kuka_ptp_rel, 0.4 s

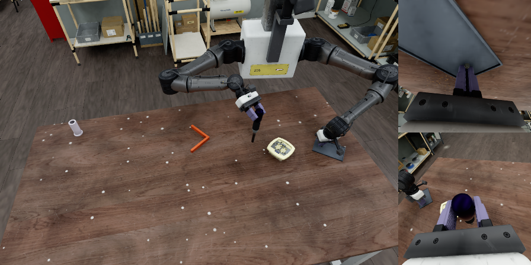R joints 83 57 -75 135 45 -54 -124, 493 -135 1028, 74 52 -43, 57 -82 0, 37. L joints 95 45 -117 106 102 -73 -118, 455 234 780, -26 -3 -97, 11 -99 0, 3. Torso joints 208. Base. Camera 1287 -385 1824, -66 -1 -75, 1 100 -2

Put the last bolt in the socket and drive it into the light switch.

R: PTP_REL {A1 1.84, A2 -3.09, A3 -0.75, A4 -0.54, A5 -0.24, A6 -1.99, A7 1.79}
R: GRIP(27.2)
L: PTP_REL {A1 2.33, A2 1.30, A3 1.02, A4 2.00, A5 0.20, A6 -1.10, A7 0.81}
L: GRIP(0.4)
SET_torso({t1 -8.0})
